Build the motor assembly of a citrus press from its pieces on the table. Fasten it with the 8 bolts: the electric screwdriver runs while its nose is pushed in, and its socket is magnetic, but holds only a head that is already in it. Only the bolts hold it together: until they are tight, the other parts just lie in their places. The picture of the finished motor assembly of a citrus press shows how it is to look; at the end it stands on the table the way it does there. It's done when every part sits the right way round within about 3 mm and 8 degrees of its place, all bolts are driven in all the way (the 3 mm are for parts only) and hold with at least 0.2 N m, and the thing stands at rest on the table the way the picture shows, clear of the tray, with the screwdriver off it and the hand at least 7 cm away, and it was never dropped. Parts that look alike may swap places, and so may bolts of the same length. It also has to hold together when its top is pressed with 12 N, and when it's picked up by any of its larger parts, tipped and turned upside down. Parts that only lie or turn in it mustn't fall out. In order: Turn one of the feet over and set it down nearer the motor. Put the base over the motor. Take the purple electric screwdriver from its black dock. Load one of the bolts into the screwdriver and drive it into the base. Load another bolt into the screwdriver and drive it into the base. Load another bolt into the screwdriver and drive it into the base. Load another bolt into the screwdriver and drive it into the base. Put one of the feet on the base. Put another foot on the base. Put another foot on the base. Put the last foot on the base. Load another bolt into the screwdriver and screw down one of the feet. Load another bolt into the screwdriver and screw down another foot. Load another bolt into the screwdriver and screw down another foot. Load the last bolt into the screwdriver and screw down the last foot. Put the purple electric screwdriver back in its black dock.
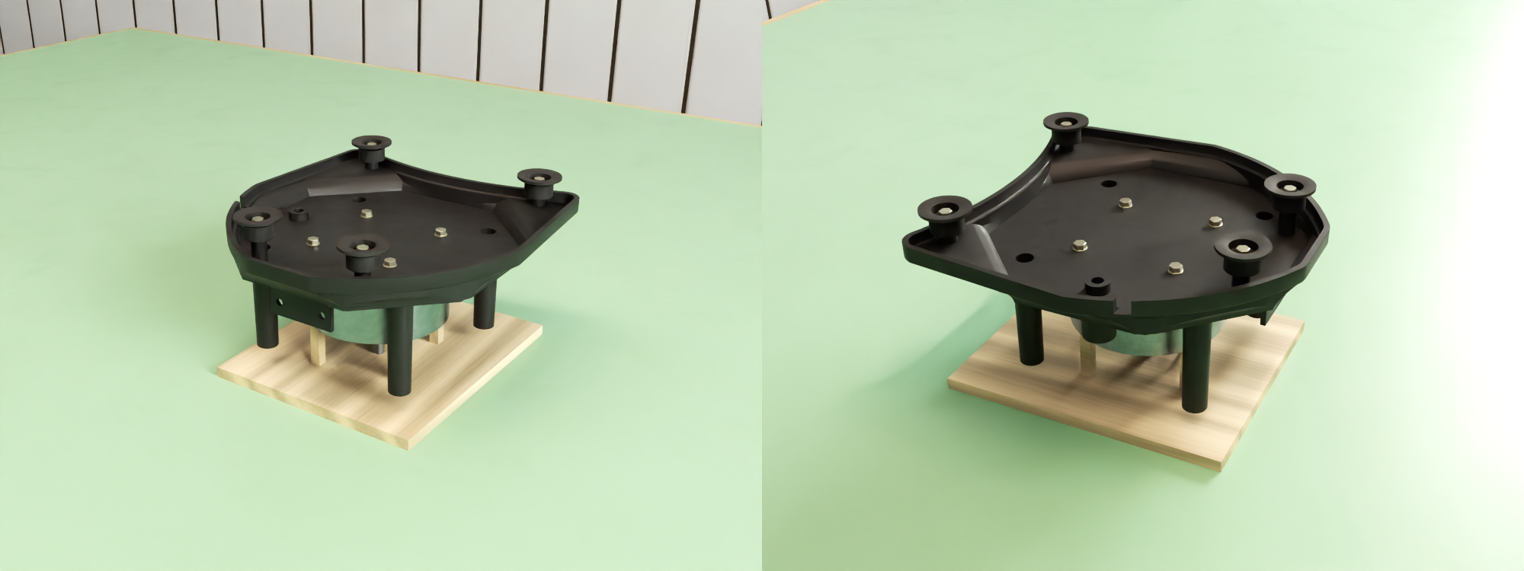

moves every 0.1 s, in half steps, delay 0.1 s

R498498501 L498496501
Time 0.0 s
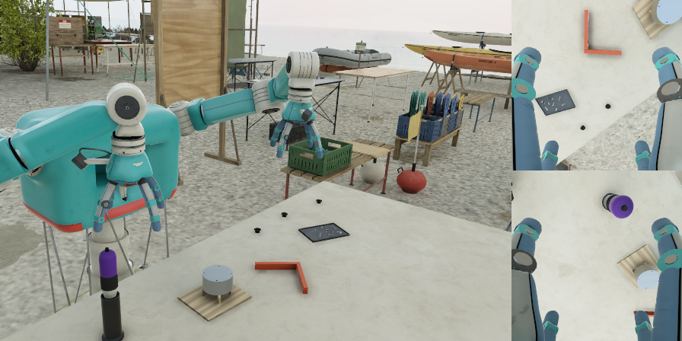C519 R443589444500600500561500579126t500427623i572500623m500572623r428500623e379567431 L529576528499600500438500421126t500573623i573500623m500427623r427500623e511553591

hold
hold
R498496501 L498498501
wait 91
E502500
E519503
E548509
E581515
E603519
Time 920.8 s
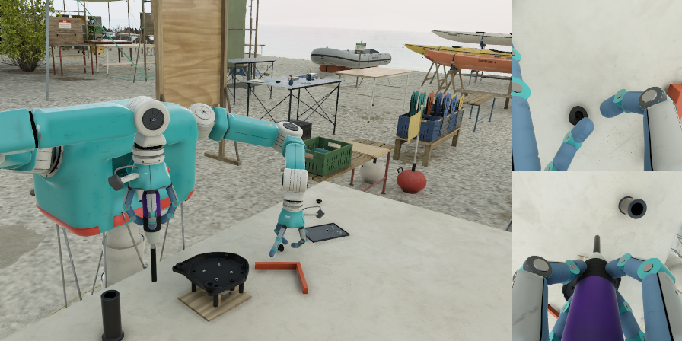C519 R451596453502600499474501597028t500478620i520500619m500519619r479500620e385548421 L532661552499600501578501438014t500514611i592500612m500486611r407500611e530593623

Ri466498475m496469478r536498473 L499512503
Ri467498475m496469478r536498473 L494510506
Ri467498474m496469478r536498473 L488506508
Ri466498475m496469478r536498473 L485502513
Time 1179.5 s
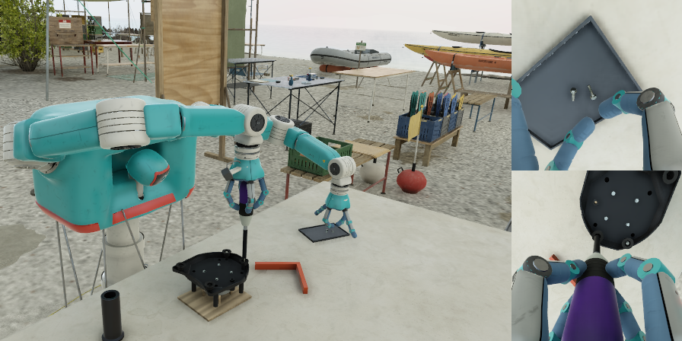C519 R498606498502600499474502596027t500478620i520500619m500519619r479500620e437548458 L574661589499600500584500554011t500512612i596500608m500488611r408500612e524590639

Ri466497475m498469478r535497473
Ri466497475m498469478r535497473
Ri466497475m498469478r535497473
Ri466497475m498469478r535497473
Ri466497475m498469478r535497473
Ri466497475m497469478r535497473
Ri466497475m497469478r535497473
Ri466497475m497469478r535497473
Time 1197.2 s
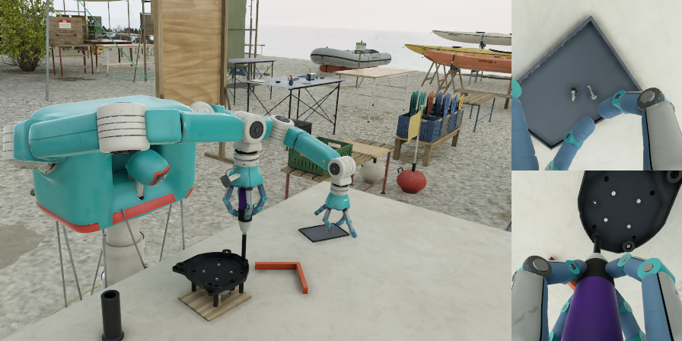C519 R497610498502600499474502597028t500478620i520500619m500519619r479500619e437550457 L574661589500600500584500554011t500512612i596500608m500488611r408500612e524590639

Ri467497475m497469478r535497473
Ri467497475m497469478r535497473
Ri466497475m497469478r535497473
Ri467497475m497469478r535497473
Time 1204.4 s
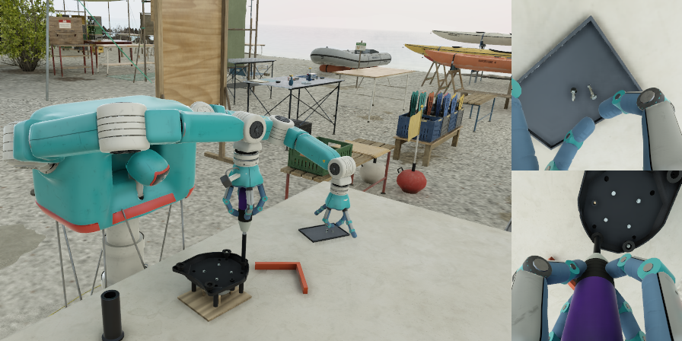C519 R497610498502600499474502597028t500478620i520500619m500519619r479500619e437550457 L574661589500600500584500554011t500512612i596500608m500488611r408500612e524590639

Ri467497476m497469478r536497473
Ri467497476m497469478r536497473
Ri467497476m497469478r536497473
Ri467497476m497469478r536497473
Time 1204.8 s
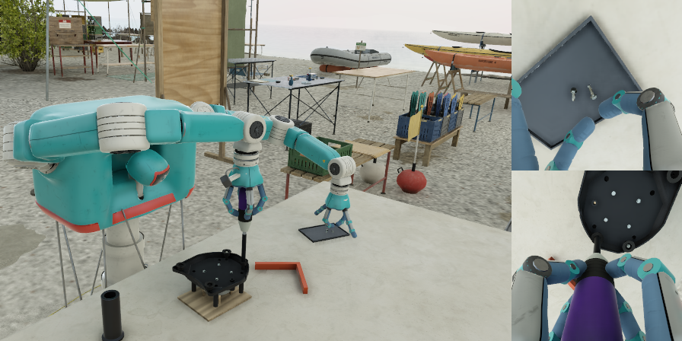C519 R497610498502600499474502597028t500478620i520500619m500519619r479500619e437550457 L574661589500600500584500554011t500512612i596500608m500488611r408500612e524590639

Ri467497476m497469478r536497473
Ri467497476m497469478r536497473
Ri467497476m497469478r536497473
Ri467497476m497469478r536497473
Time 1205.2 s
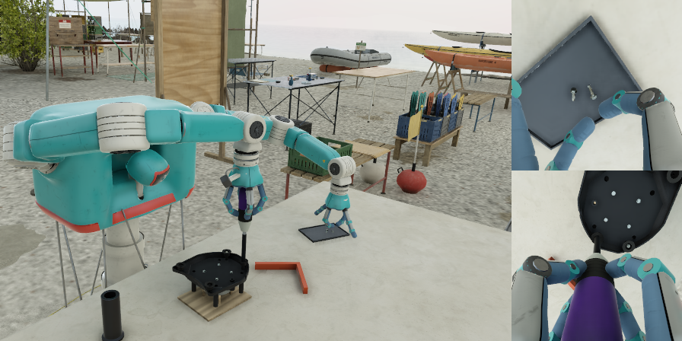C519 R497610498502600499474502597028t500478620i520500619m500519619r479500619e437550457 L574661589499600500584500554011t500512612i596500608m500488611r408500612e524590639

Ri467497476m497469478r536497473
Ri467497476m497469478r536497473
Ri467497476m497469478r536497473
Ri467497476m497469478r536497473
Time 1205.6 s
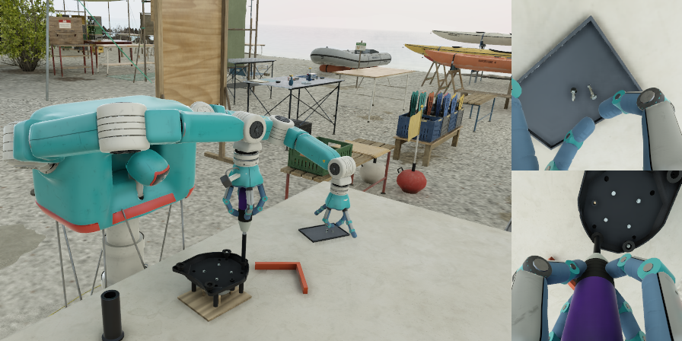C519 R497610498502600499474502597028t500478620i520500619m500519619r479500619e437550457 L574661589499600500584500554011t500512612i596500608m500488611r408500612e524590639

Ri467497476m497469478r536497473
Ri467497476m497469478r536497473
Ri467497476m497469478r536497473
Ri467497476m497469478r536497473
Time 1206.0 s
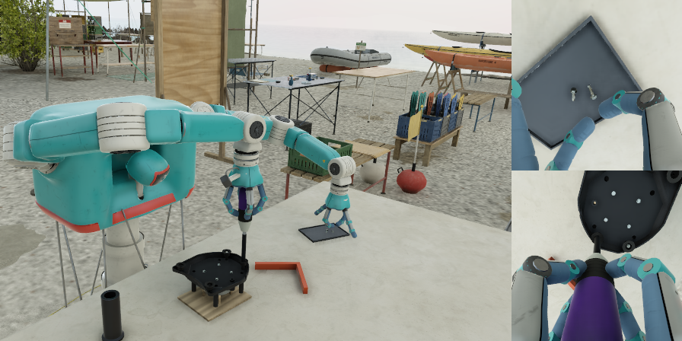C519 R497610498502600499474502597028t500478620i520500619m500519619r479500619e437550457 L574661589500600500584500554011t500512612i596500608m500488611r408500612e524590639

Ri467497476m497469478r536497473
Ri467497476m497469478r536497473
Ri467497476m497469478r536497473
Ri467497476m497469478r536497473
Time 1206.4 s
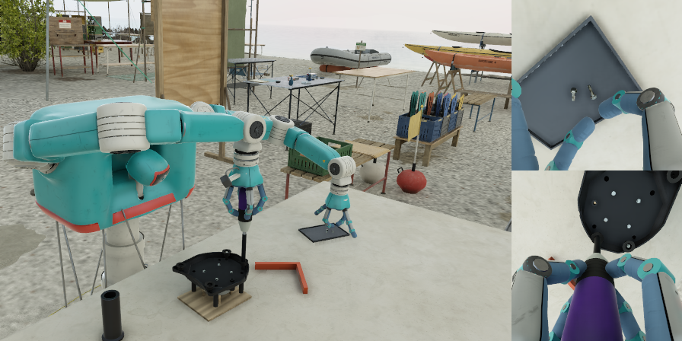C519 R497610498502600499474502597028t500478620i520500619m500519619r479500619e437550457 L574661589500600500584500554011t500512612i596500608m500488611r408500612e524590639

Ri467497476m497469478r536497473
Ri467497476m497469477r536497472
Ri467497476m497469477r536497472
Ri467497476m497469477r536497472
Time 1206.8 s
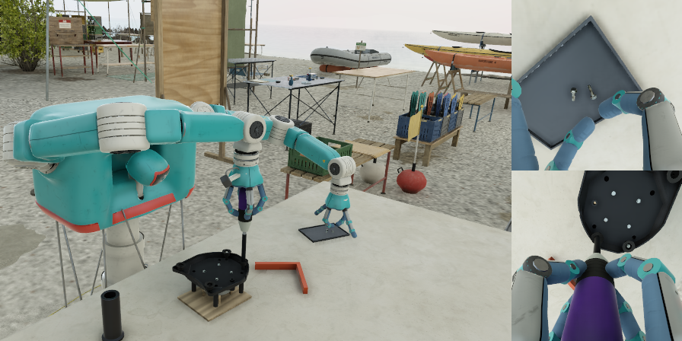C519 R497610498502600499474502597027t500478620i520500619m500519619r479500619e437550457 L574661589500600500584500554011t500512612i596500608m500488611r408500612e524590639

Ri467497476m497469478r536497472
Ri467497476m497469478r536497472
Ri467497476m497469478r536497472
Ri467497476m497469477r536497472
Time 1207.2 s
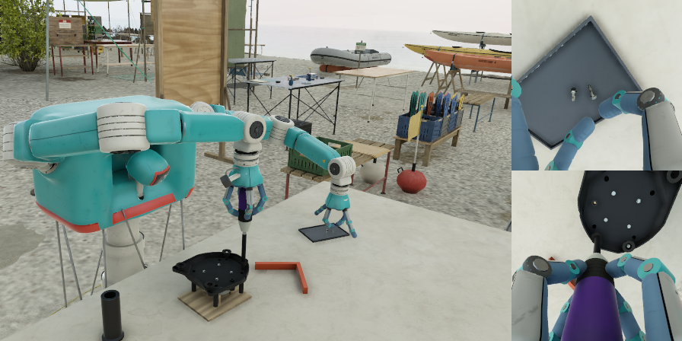C519 R497610498502600499474502597028t500478620i520500619m500519619r479500619e437550457 L574661589500600500584500554011t500512612i596500608m500488611r408500612e524590639

Ri467497476m497469477r536497472
Ri467497476m497469477r536497472
Ri467497476m497469478r536497472
Ri467497476m497469478r536497472
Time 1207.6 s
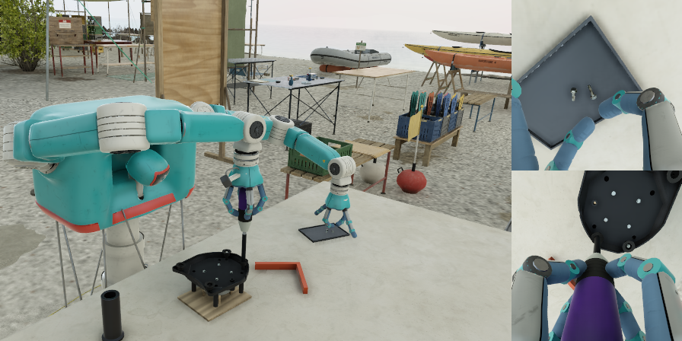C519 R497610498502600499474502597027t500478620i520500619m500519619r479500619e437550457 L574661589500600500584500554011t500512612i596500608m500488611r408500612e524590639

Ri467497476m497469477r536497472
Ri467497476m497469477r536497472
Ri467497476m497469477r536497472
Ri467497476m497469477r536497472
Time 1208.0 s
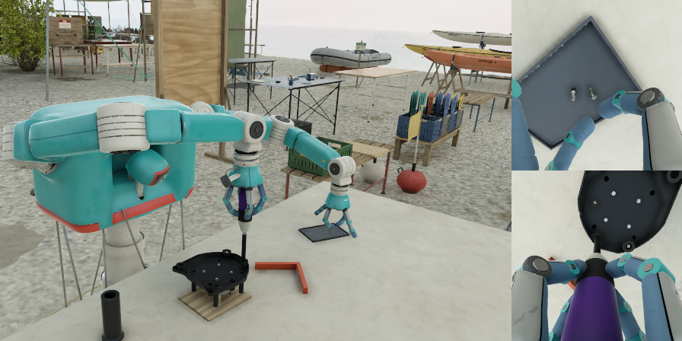C519 R497610498502600499474502597027t500478620i520500619m500519619r479500619e437550457 L574661589499600500584500554011t500512612i596500608m500488611r408500612e524590639

Ri467497476m497469477r536497472
Ri467497476m497469477r536497472
Ri467497476m497469477r536497472
Ri467497476m497469477r536497472
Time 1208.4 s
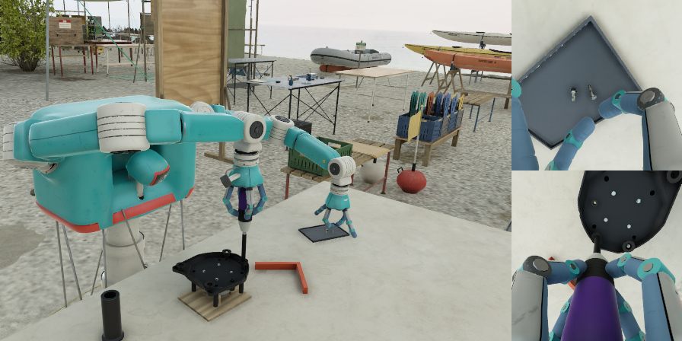C519 R497610498502600499474502597027t500478620i520500619m500519619r479500619e437550457 L574661589500600500584500554011t500512612i596500608m500488611r408500612e524590639

Ri467497476m497469477r536497472
Ri467497476m497469477r536497472
Ri467497476m497469477r536497472
Ri467497476m497469477r536497472 L499500503
Ri467497476m497469477r536497472 L497504505
Ri467497476m497469477r536497472 L497510509
Ri467497476m497469477r536497472 L495516512
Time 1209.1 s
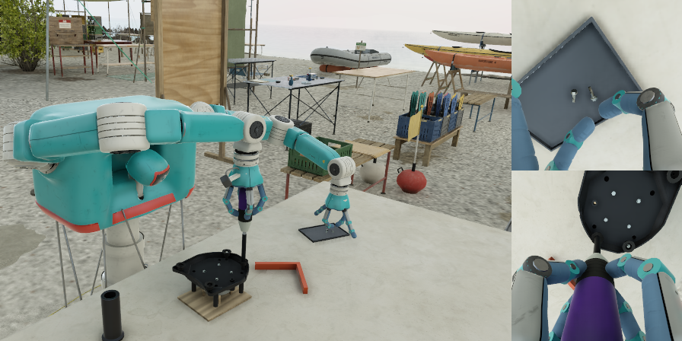C519 R497610498502600499474502597027t500478620i520500619m500519619r479500619e437550457 L574662590499600500584500554011t500512612i596500608m500488611r408500612e524591640

Ri467497476m497469477r536497472 L497520511
Ri467497476m497469477r536497472 L499522509
Ri467497476m497469477r536497472 L499518504
Ri467497477m497469478r536497473 L498512501
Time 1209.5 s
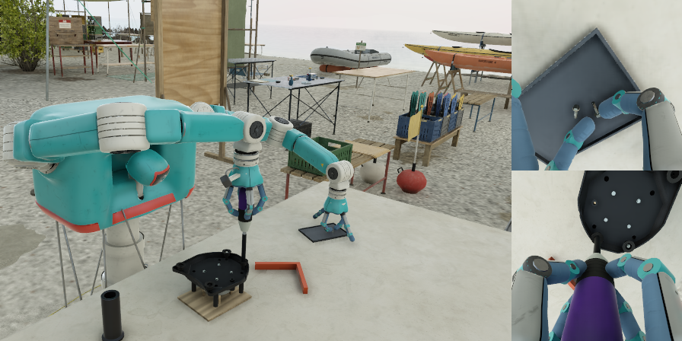C519 R497610498502600499474502597027t500478620i520500619m500519619r479500619e437550457 L573667592499600500584500554011t500512612i596500608m500488611r408500612e523593640

Ri467497477m497469478r536497473 L498506501
Ri467497476m497469477r536497472
Ri467497476m497469477r536497472 L498502501
Ri467497476m497469477r536497472 Lt500497501m500503501
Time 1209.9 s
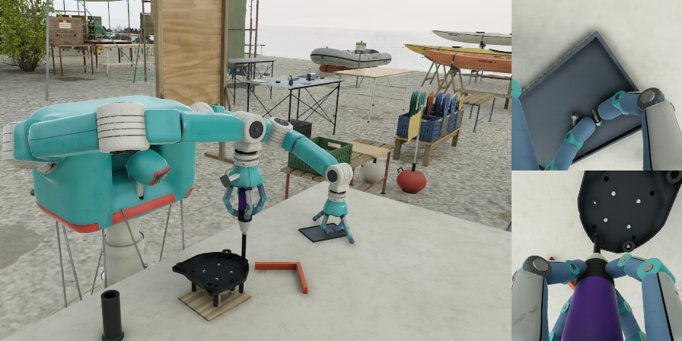C519 R497610498502600499474502597027t500478620i520500619m500519619r479500619e437550457 L574668592500600500584500554010t500511611i596500608m500488611r408500612e523593640

Ri467497477m497469478r536497473 Lt500496501m500504501
Ri467497476m497469478r536497472 Lt500496500m500504500
Ri467497476m497469477r536497472 Lt500496500m500505500
Ri467497476m497469477r536497472 Lt500496500m500504500
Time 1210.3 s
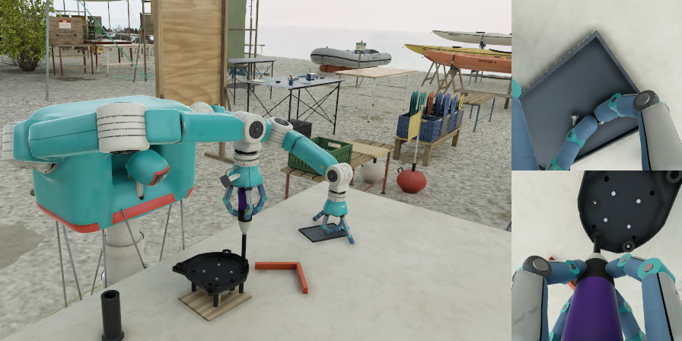C519 R497610498502600499474502597027t500478620i520500619m500519619r479500619e437550457 L574668592500600500584500554001t500507610i596500608m500492610r408500612e523593640

Ri467497476m497469478r536497472 Lt500498501m500502501
Ri467497476m497469478r536497472 L498502501t500500499i499500501m500502498r496500497
Ri467497476m497469478r536497472 Lt500499498i496500503m500504497r499500499
Ri467497476m497469477r536497472 Li495500504r502500501
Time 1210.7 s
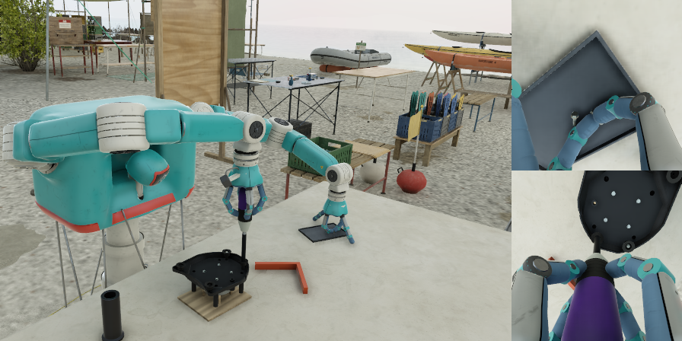C519 R497610498502600499474502597027t500478620i520500619m500519619r479500619e437550457 L574668592500600500584500554000t500506610i595500610m500494610r406500611e523593640

Ri467497476m497469477r536497472 Lt500497499i495500504m500504498r504500503
Ri467497476m497469478r536497472 Li495500504r505500504
Ri467497476m497469478r536497472 Li495500504r505500504
Rt500525484i467497476m497469478r536497472 L498500501i494500504r506500504
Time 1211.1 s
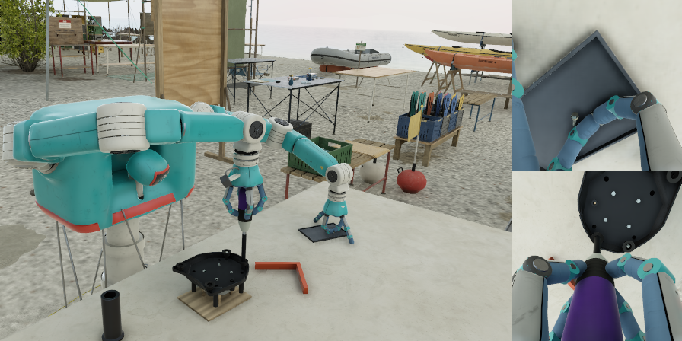C519 R497610498502600499474502597027t500478620i520500619m500519619r479500619e437550457 L574668592500600500584500554000t500505610i590500613m500494610r410500614e523593640

Ri467497476m497469478r536497472 L498490501r504500503
Ri467497476m497469478r536497472 L496478501
Ri467497477m497469478r536497473 L496470501i495500503r503500502
Ri467497477m497469478r536497473 L498468501i496500503r501500501
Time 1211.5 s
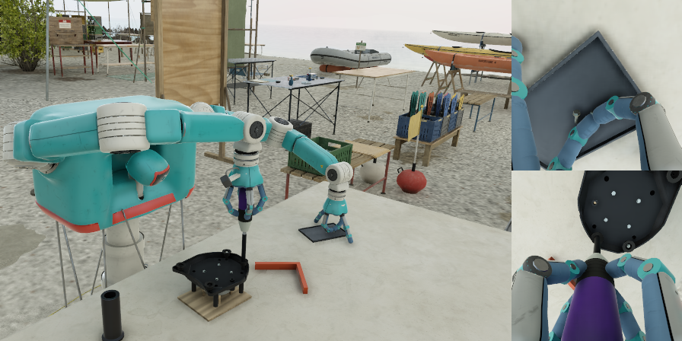C519 R497610498502600499474502597027t500478620i520500619m500519619r479500619e437550457 L573665592500600500584500554000t500505611i585500617m500494611r414500617e523591641

Ri467497476m497469477r536497472 L500478500i496500502
Ri467497476m497469478r536497472 Li498500501
Ri467497476m497469478r536497472 Lr498500499
Ri467497477m497469478r536497472
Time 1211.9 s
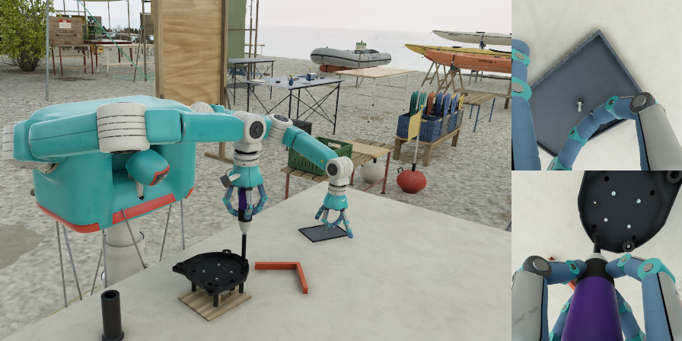C519 R497610498502600499474502597027t500478620i520500619m500519619r479500619e437550457 L573662592500600500584500554000t500505611i581500619m500494611r414500617e523590641

Ri467497477m497469478r536497472
Ri467497476m497469477r536497472
Ri467497476m497469477r536497472
Ri467497477m497469478r536497472
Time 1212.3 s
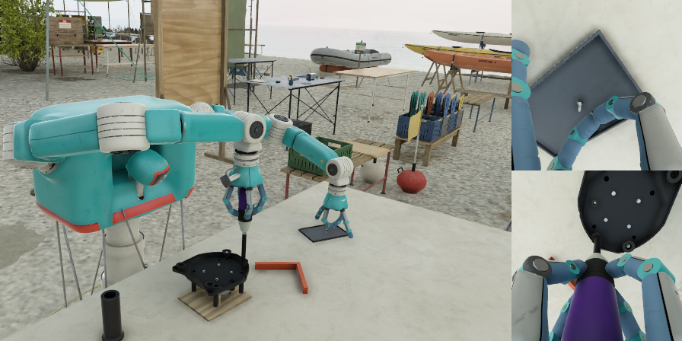C519 R497610498502600499474502597027t500478620i520500619m500519619r479500619e437550457 L573662592500600500584500554000t500505611i581500619m500494611r413500616e523590641

Ri467497477m497469478r536497472
Ri467497477m497469478r536497472
Ri467497476m497469477r536497472
Ri467497476m497469477r536497472
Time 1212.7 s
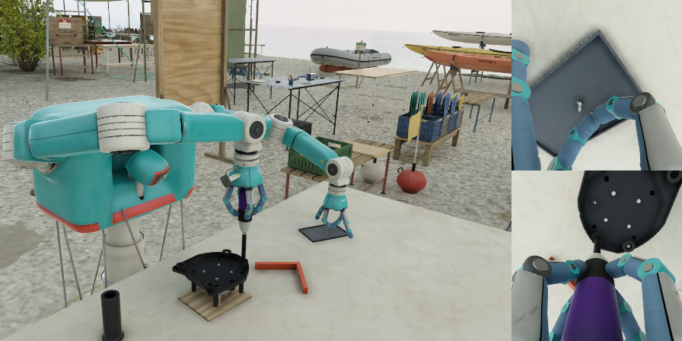C519 R497610498502600499474502597027t500478620i520500619m500519619r479500619e437550457 L573662592500600500584500554000t500505611i581500619m500494611r413500616e523590641

Ri467497477m497469478r536497472
Ri467497477m497469478r536497472
Ri467497477m497469478r536497472
Ri467497477m497469478r536497472
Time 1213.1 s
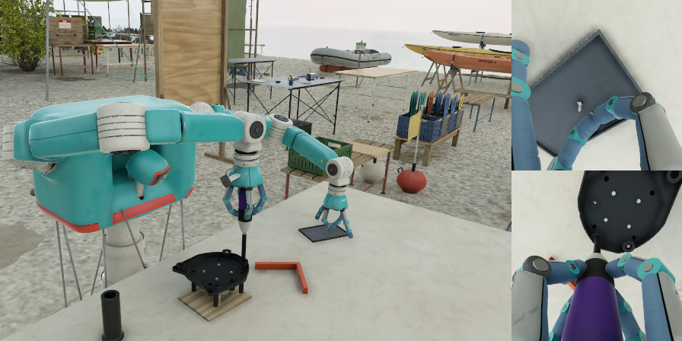C519 R497610498502600499474502597027t500478620i520500619m500519619r479500619e437550457 L573662592500600500584500554000t500505611i581500619m500494611r413500616e523590641

Ri467497477m497469478r536497472
Ri467497477m497469478r536497472
Ri467497477m497469478r536497472
Ri467497477m497469478r536497472
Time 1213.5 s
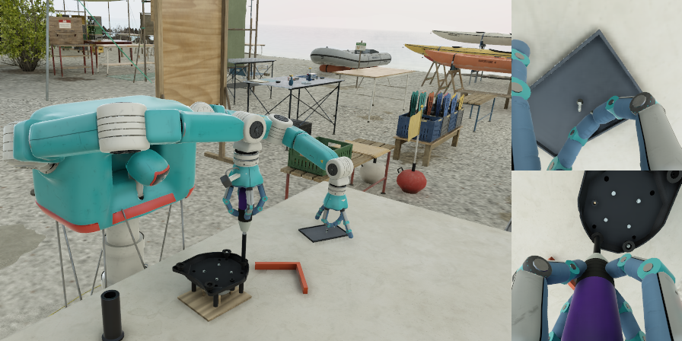C519 R497610498502600499474502597027t500478620i520500619m500519619r479500619e437550457 L573662592500600500584500554000t500505611i581500619m500494611r413500616e523590641

Ri467497477m497469478r536497472
Ri467497477m497469478r536497472
Ri467497477m497469478r536497472
Ri467497477m497469478r536497472
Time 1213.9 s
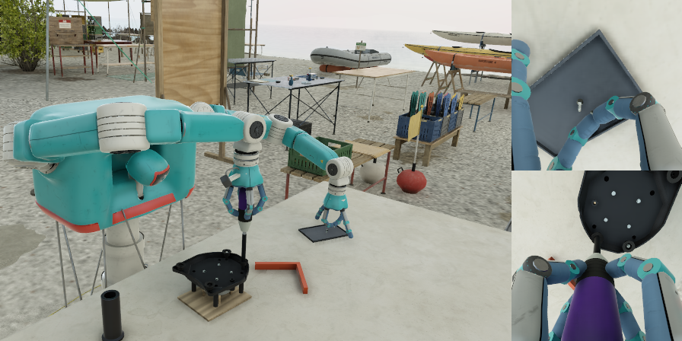C519 R497610498502600499474502597027t500478620i520500619m500519619r479500619e437550457 L573662592500600500584500554000t500505611i581500619m500494611r413500616e523590641

Ri467497477m497469478r536497472
Ri467497477m497469478r536497472
Ri467497477m497469478r536497472
Ri467497477m497469478r536497472
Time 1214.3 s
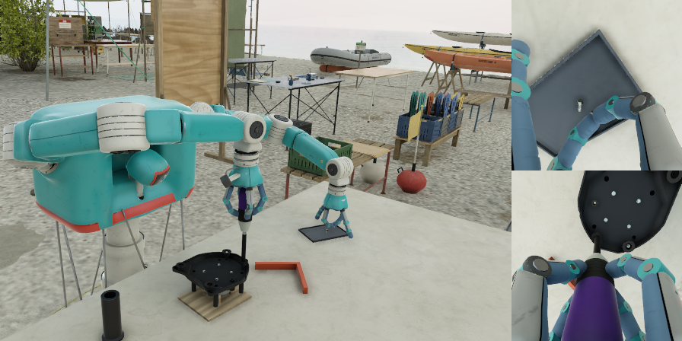C519 R497610498502600499474502597027t500478620i520500619m500519619r479500619e437550457 L573662592500600500584500554000t500505611i581500619m500494611r413500616e523590641

Ri467497477m497469478r536497472
R498500501i467497477m497469478r536497472 L497488497496504501500
R498492501i467497477m497469478r536497472 L492478494493510504500
R498486501i467497477m497469478r536497472 L483458484488520508500
